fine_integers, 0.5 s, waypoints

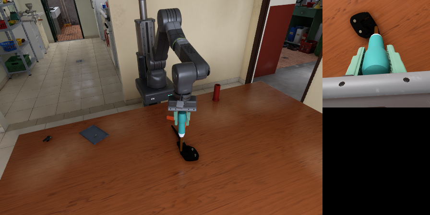R 705 -94 195, -1 0 -100, -43 -90 0, 37. Base. Camera 1305 -374 703, -80 25 -55, 33 94 -4
70484,-9414,19450,30631,-6914,-203,3742,0,0,0

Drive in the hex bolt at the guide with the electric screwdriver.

70458,-9391,18746,30619,-6930,-79,143,-2,-12,-8
